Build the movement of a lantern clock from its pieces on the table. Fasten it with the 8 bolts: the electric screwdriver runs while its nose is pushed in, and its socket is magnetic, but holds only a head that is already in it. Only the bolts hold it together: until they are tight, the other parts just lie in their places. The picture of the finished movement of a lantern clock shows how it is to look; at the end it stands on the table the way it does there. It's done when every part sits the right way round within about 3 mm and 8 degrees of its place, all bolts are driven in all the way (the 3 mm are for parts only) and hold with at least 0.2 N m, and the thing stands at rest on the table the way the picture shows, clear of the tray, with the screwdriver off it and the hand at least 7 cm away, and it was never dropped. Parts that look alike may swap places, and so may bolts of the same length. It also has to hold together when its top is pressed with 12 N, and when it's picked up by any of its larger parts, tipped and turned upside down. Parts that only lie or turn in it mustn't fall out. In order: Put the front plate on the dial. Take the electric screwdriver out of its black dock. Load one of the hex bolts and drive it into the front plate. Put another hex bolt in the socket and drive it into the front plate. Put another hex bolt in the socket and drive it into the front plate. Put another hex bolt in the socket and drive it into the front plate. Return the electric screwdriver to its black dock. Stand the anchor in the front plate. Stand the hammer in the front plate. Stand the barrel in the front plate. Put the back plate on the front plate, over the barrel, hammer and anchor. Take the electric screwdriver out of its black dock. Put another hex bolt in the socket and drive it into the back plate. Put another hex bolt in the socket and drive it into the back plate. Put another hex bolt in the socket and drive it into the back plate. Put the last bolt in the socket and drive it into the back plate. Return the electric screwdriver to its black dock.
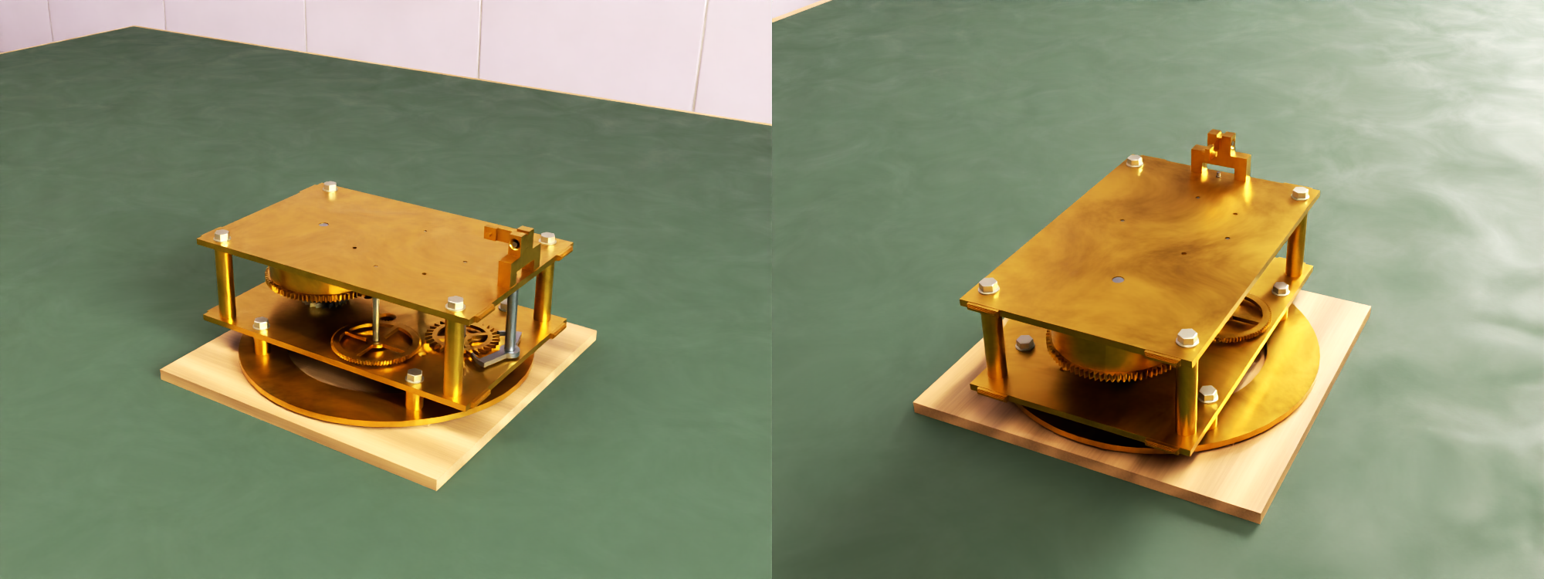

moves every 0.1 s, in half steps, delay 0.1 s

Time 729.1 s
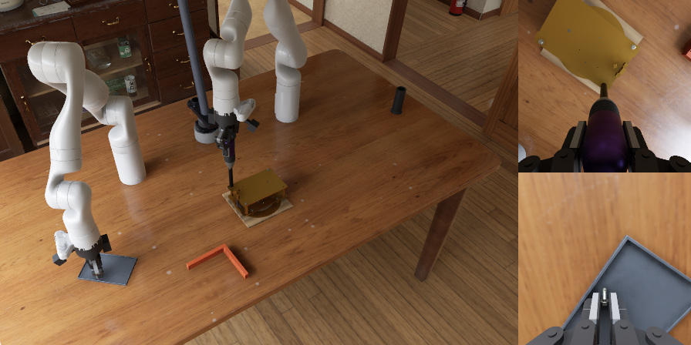C544 R386797447501600501458500591007e386646485 L477742521501600499463500407034e501638592

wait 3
R500502502
R501502508
R502500514
R503500516
R502500514500498500505
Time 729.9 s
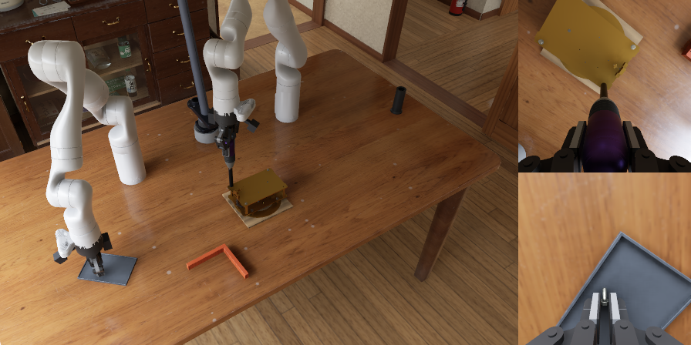C544 R386797449501600501458500591007e386646486 L477742521501600499463500407034e501638592

hold
hold
hold
R500500500
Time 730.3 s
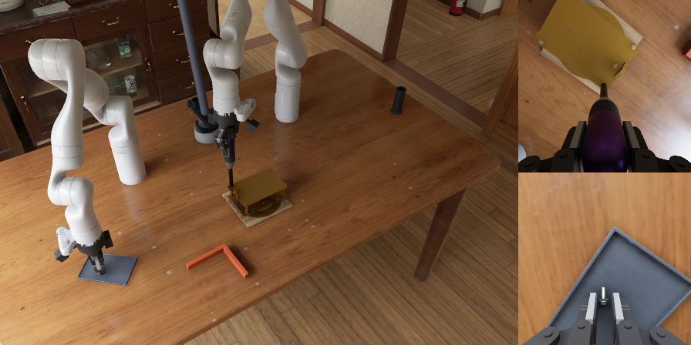C544 R387797450501600501458500591012e386645486 L477742521501600499463500407034e501638592

hold
R500498500
R500488500
R500476500500500500497
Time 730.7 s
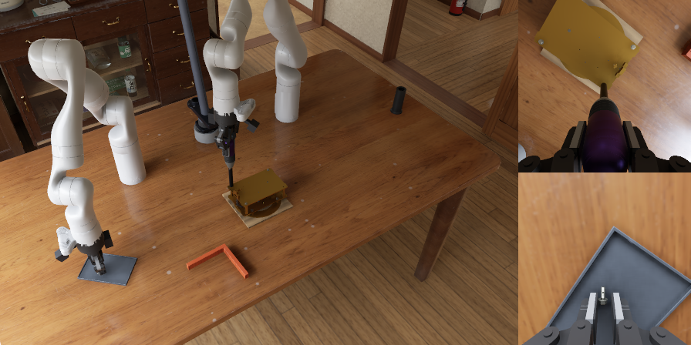C544 R387796450501600501458500591013e386645487 L477742521501600499463500407034e501638592

R500464500
R498460500
R500462498
R500474500
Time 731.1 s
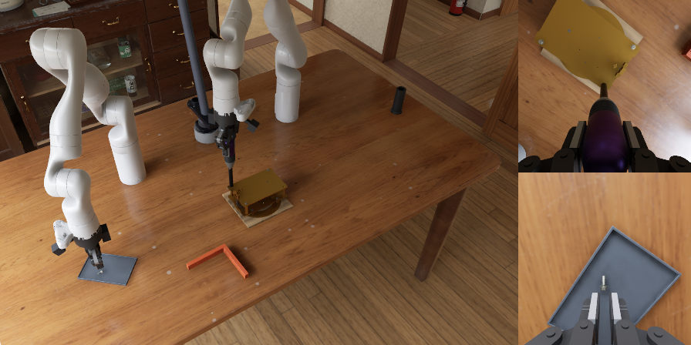C544 R386789450501600501458500591009e386641493 L477742521501600499463500407034e501638592

R500488498
hold
R500500500
hold
hold
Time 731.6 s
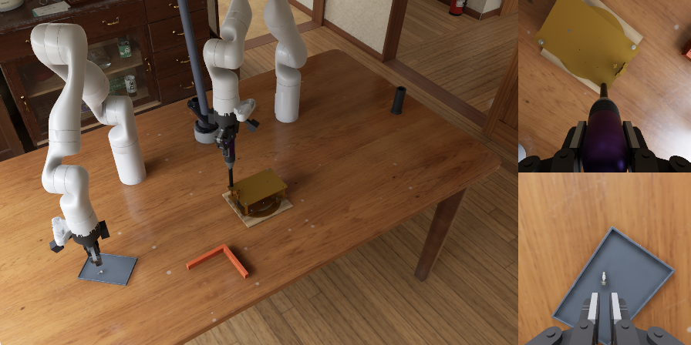C544 R386787450501600501458499591009e386640494 L477742521501600499463500407034e501638592

hold
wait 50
R500500498500492502500 L500508502
R500498498500480502500 L500492502
R500498498500462502500 L497462494
